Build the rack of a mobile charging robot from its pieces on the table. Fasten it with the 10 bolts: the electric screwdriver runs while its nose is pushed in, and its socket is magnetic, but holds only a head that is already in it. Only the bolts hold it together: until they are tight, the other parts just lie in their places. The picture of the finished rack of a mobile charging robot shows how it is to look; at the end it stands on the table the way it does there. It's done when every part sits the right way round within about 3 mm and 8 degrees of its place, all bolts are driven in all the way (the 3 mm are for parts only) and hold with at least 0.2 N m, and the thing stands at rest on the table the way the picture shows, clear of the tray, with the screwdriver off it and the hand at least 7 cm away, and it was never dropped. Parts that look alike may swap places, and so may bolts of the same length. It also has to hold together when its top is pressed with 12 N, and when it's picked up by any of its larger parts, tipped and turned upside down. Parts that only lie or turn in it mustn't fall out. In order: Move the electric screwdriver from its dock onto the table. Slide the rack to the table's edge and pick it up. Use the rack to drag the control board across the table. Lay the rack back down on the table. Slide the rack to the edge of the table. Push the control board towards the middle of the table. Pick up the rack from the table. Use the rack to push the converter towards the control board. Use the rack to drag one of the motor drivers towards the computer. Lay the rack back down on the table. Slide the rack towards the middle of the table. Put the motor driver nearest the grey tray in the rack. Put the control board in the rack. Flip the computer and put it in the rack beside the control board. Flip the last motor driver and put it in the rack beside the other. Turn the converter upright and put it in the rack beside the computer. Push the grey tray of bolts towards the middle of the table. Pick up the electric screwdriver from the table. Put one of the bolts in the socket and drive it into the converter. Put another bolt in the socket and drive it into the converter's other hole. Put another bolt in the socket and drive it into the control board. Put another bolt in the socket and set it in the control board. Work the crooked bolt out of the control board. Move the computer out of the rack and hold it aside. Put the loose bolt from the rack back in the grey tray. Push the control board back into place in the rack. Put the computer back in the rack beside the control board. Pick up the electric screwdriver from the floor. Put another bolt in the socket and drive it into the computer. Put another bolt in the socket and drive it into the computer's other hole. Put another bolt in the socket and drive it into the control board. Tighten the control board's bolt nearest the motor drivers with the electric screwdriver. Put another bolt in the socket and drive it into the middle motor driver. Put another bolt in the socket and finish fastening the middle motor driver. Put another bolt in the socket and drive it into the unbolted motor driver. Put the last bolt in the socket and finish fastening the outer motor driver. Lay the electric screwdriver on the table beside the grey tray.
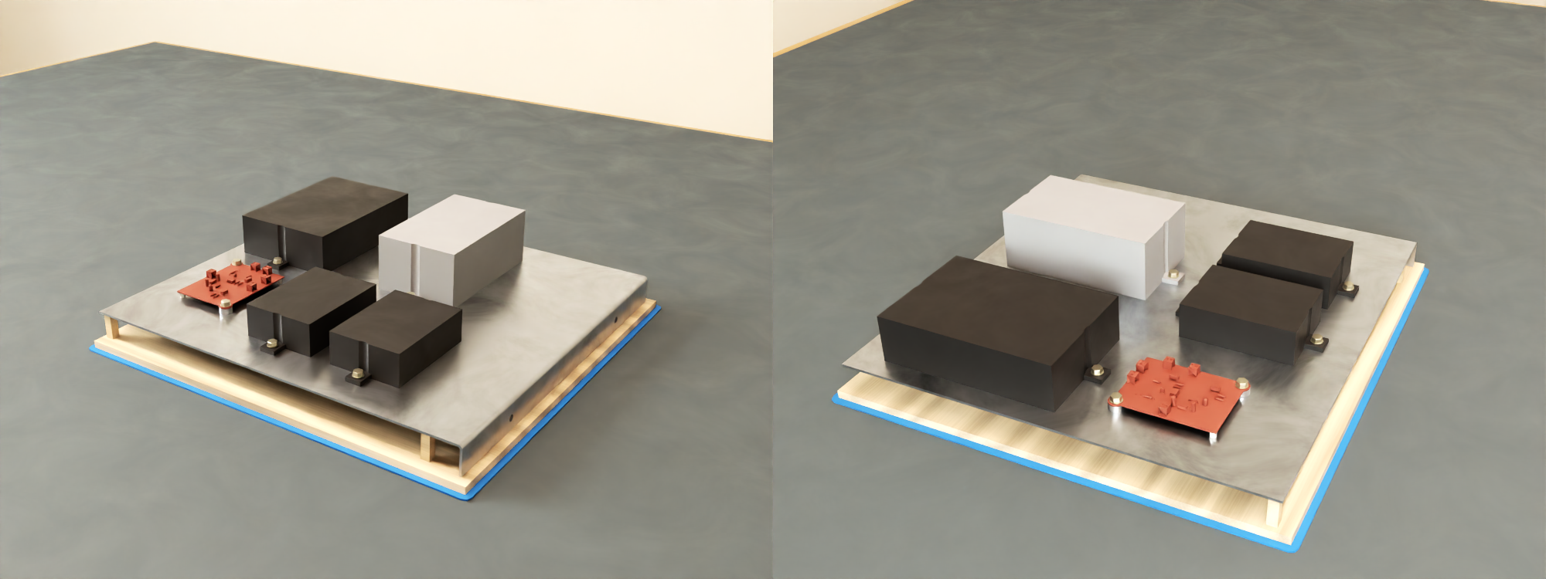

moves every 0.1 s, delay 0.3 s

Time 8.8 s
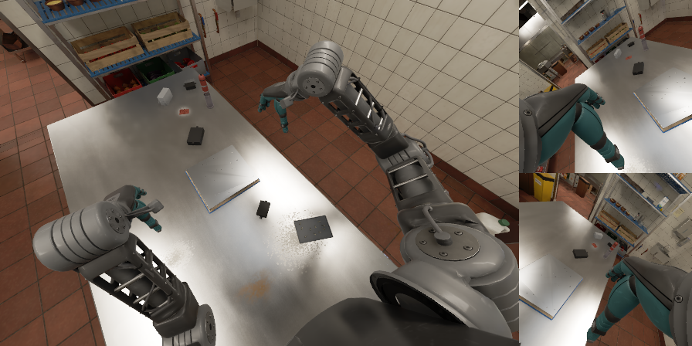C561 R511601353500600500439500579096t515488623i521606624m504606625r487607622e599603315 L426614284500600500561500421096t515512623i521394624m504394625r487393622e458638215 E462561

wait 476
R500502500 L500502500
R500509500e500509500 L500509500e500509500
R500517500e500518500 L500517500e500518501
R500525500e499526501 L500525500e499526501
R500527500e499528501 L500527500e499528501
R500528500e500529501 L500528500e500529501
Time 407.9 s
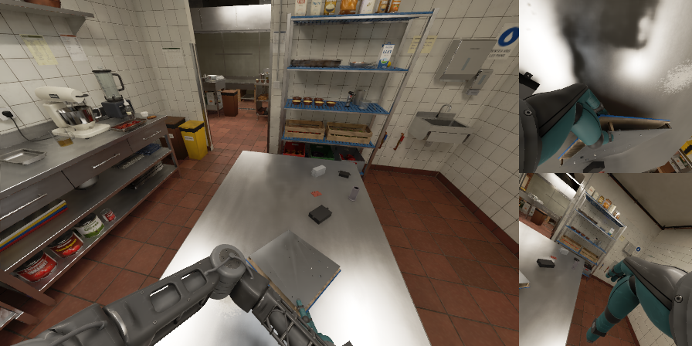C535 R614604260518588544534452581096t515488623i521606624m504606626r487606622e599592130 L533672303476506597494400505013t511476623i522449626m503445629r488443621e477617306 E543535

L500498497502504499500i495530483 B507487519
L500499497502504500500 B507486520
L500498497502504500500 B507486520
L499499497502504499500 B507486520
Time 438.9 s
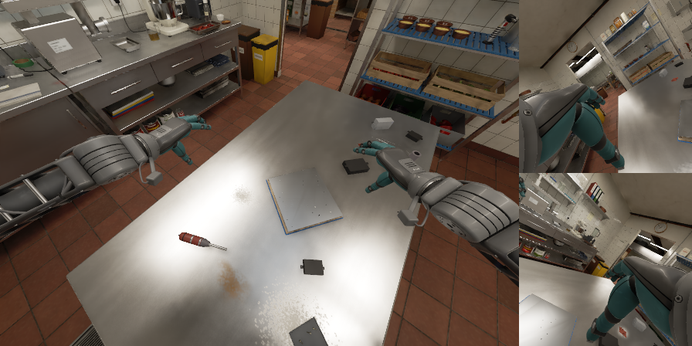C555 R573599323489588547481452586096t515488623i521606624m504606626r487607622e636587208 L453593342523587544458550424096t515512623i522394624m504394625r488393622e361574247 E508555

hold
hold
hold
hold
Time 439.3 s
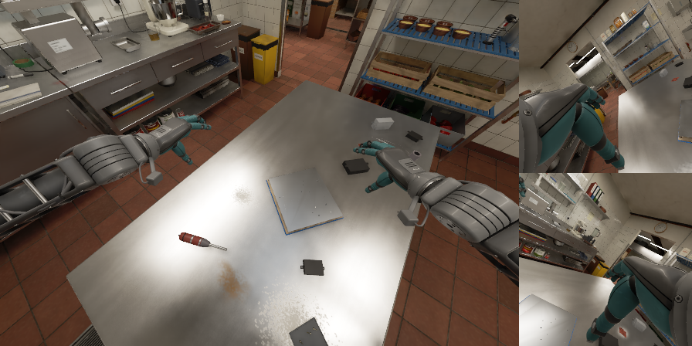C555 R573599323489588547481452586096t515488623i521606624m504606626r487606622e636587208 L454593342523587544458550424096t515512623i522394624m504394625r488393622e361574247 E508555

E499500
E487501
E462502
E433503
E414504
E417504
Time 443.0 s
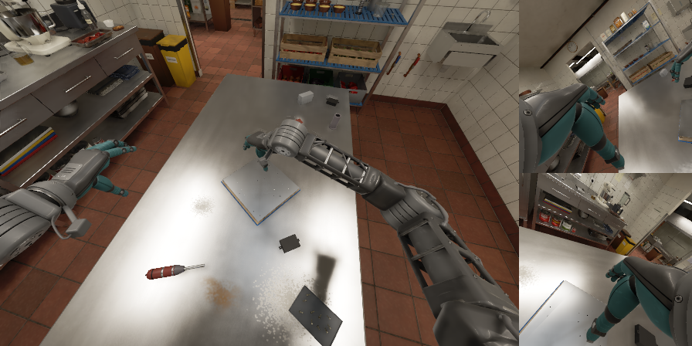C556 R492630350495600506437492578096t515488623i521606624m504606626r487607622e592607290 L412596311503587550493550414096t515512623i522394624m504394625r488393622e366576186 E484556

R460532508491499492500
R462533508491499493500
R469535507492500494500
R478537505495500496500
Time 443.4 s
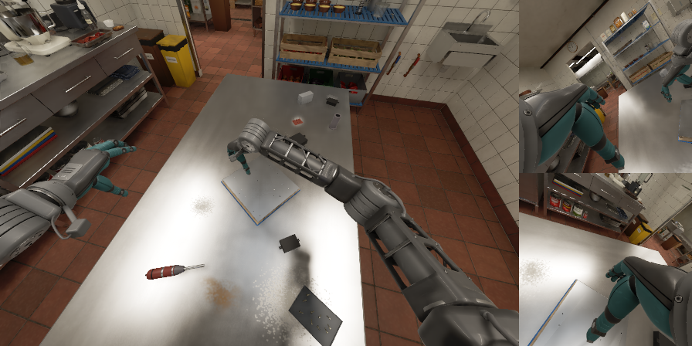C556 R475643352508599492436511576096t515488623i521606624m504606626r487607622e569606295 L412596311503587550493550414096t515512623i522394624m504394625r488393622e366576186 E484556

R488538502498500498500
R495536501e486505494
R498529501
R500521501
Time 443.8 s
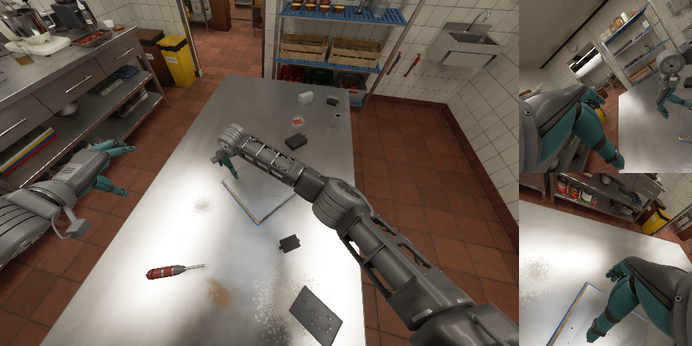C556 R464657354516597481437524574096t515488623i521606624m504606626r487607622e547604293 L412596311503587550493550414096t515512623i522394624m504394625r488393622e366576186 E484556

R500511500
hold
R500500501
hold
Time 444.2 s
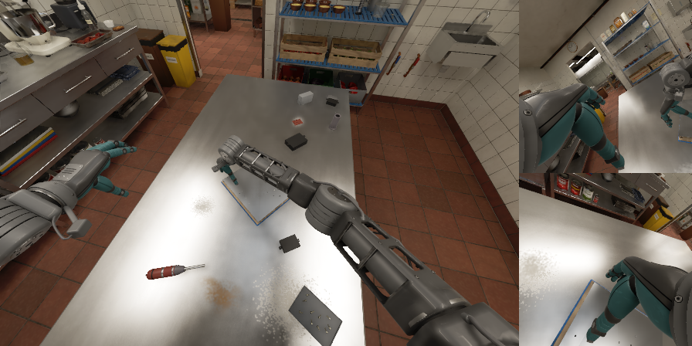C556 R463668354516597482437524574096t515488623i521606624m504606626r487607622e542606290 L412596311503587550493550414096t515512623i522394624m504394625r488393622e366576186 E484556

hold
hold
hold
hold
hold
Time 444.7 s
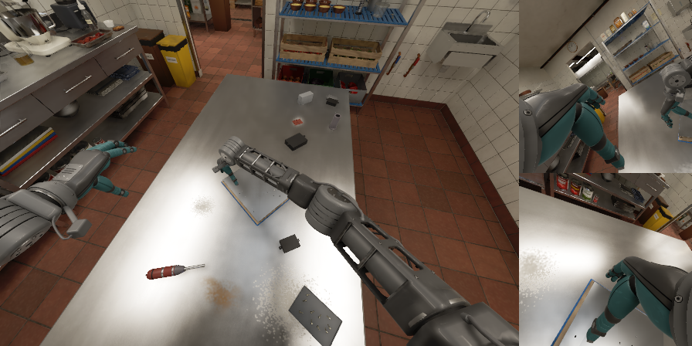C556 R463669354516597482437524574096t515488623i521606624m504606626r487607622e542607290 L412596311503587550493550414096t515512623i522394624m504394625r488393622e366576186 E484556

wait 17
R500503500
R500512500
R501522499
R501527498
R503524496
R507514492
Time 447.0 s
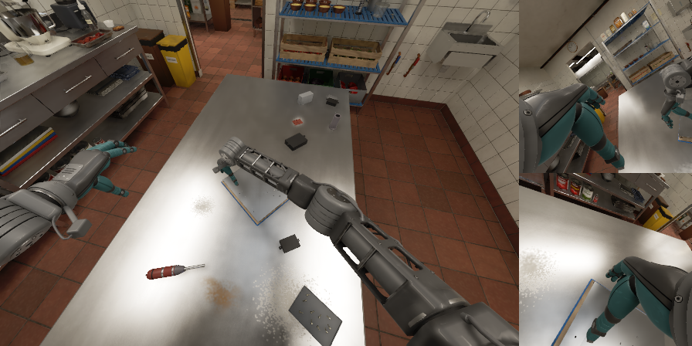C556 R463670355516597482437524574096t515488623i521606624m504606626r487607622e542607290 L412596311503587550493550414096t515512623i522394624m504394625r488393622e366576186 E484556

R513506490
R516501490500499500500
R518502490499498499500
R522502489499498499500i499493503
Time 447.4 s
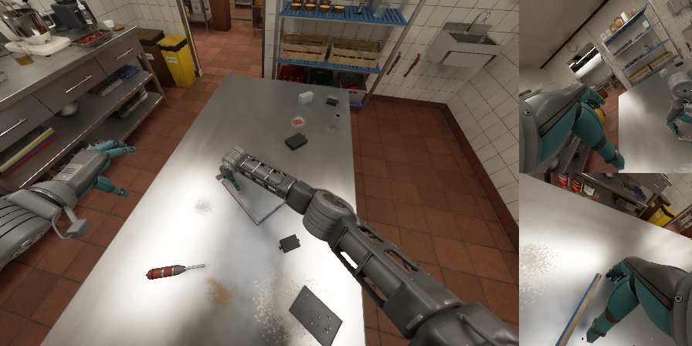C556 R464679353516597482437524574096t515488623i521606624m504606626r487607622e542611288 L411596311503587550493550414096t515512623i522394624m504394625r488393622e366576186 E484556

R525502488i499488505m499489502r500492503
R529503488499499498500i498484507m499485503r500488504
R529504488i498482507m498482503r499486505e530504502
R529504488499499498500i498480507m498481503r499485505
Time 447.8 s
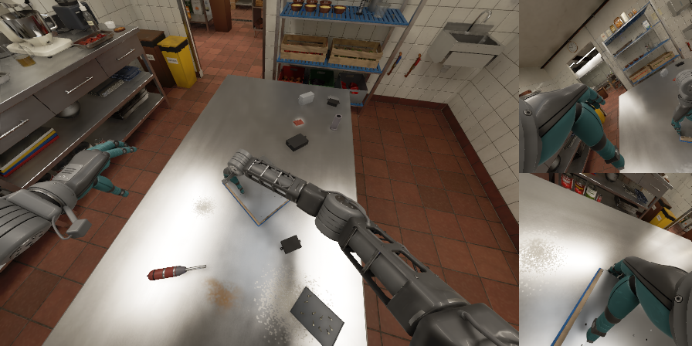C556 R471674353515597483435523572096t515488623i522617619m505617623r488615619e554610291 L413591315503586550492550414096t515512623i522394624m504394625r488393622e368571189 E484556

R530504488499499498500i498478508m498479503r499484505
R531504487499499498500i498477508m498478503r499483504
R530504487499498498500i498476507m499478503r499483504
R530504487499498498500i498477506m499479502r500484503
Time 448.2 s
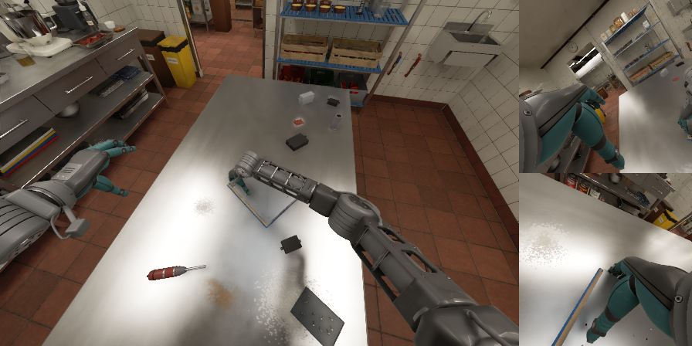C556 R478673350516597483432523570096t515488623i522615620m505616623r488614619e563611292 L413590315503586550492550414096t515512623i522394624m504394625r488393622e368571189 E484556

R531504488499499498500i498478506m499480502
R531504488499499498500m499481501
R531504488499499498500i499480505
R531504488499498497500
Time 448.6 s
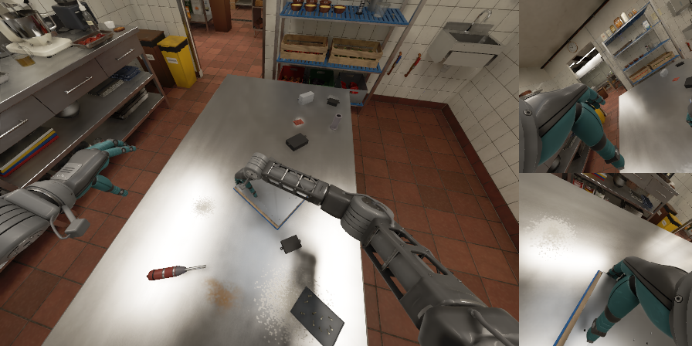C556 R485673347516597484429522567096t515488623i521608623m504608625r487607621e572612291 L413590315503586550492550414096t515512623i522394624m504394625r488393622e368571189 E484556

R531504489499498497500r500490502
R531504489499499497500i499483504r500491502
R532504489499499497500r500492502
R532504488499499497500
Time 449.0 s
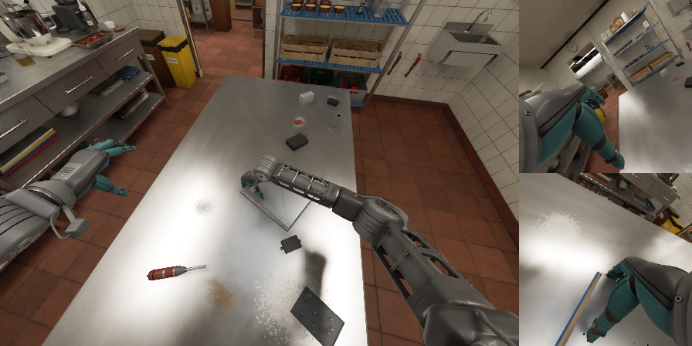C556 R492673344516598485426522563096t515488623i521604625m504605625r487604622e581613290 L413590315503586550492550414096t515512623i522394624m504394625r488393622e368571189 E484556

R532504489499498497500i499484504m500485501r500493502
R532504489499498497500m500486501
R533504489499499497500r500494501
R533504489499499497500i499485504r500495501
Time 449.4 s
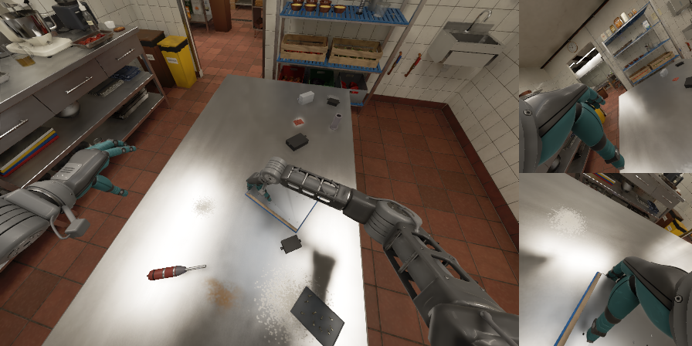C556 R499673342517598486423522560096t515488623i521604625m504605625r487604622e589613288 L413590315503586550492550414096t515512623i522394624m504394625r488393622e368571189 E484556

R533504489499498497500
R532504490499498497500m499487501r500495501
R532504490499498497500i498485504r500496501
R532504490499499497500m499487500
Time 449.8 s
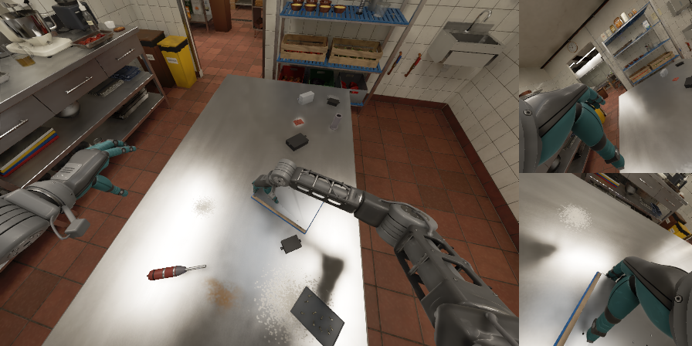C556 R506673339517598486421522557096t515488623i521604625m504605626r488604622e596612286 L413590315503586550492550414096t515512623i522394624m504394625r488393622e368571189 E484556

R533504489500498497500r499497500
R533504489499498497500i498485504
R533504490499498497500m499486501
R533504490499499497500i499484504r500496501
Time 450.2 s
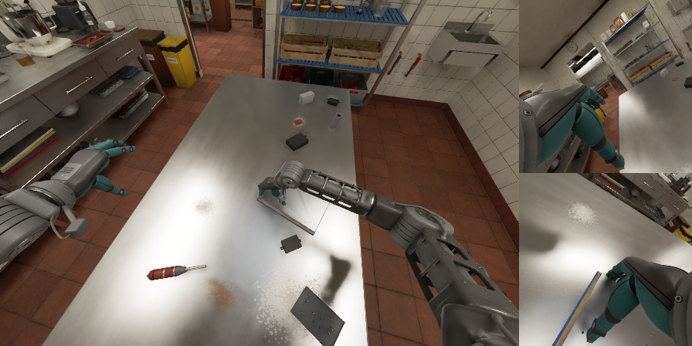C556 R513673336518598487418522553096t515488623i521605624m504606625r488605622e603611283 L413590315503586550492550414096t515512623i522394624m504394625r488393622e368571189 E484556

R533504490499499497500
R533504490499498497500i499483504
R533504490499498497500r500496501
R533504490499498497500
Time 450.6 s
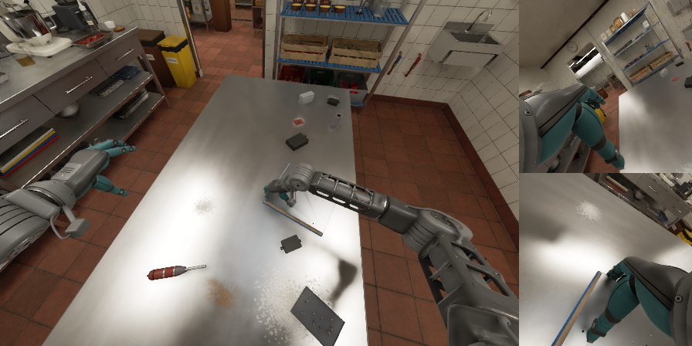C556 R521673333518598489416522549096t515488623i521607624m504607625r487606621e610609280 L413590315503586550492550414096t515512623i522394624m504394625r488393622e368571189 E484556

R533504490499498497500i499481505e519487491
R533504490499498497500m500484502
R534504490499498496500i499480505m500483502r500495502
R534504490499498496500
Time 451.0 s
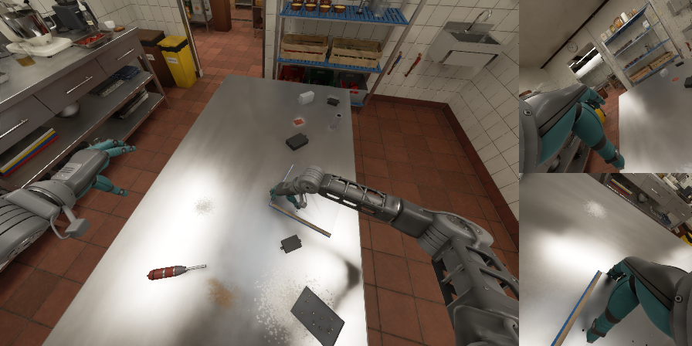C556 R528673330519598490413521545096t515488623i521608623m504608625r487607621e616607277 L413590315503586550492550414096t515512623i522394624m504394625r488393622e368571189 E484556

R535504491499499497500i499479505
R534504491499498497500m500482501
R534504491499498497500i499479505
R534504491499498496500i499479505
